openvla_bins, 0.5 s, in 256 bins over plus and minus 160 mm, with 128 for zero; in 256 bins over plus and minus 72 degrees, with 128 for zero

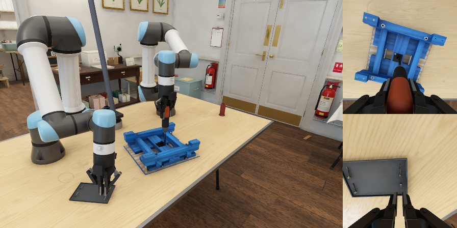R -253 280 799, -7 97 21, 99 10 -10, 10. L -28 -3 1055, -3 93 37, 68 -25 69, 36. Camera 624, 4 -92 -38

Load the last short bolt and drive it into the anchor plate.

128 128 128 128 128 128 30 128 129 128 128 128 128 3
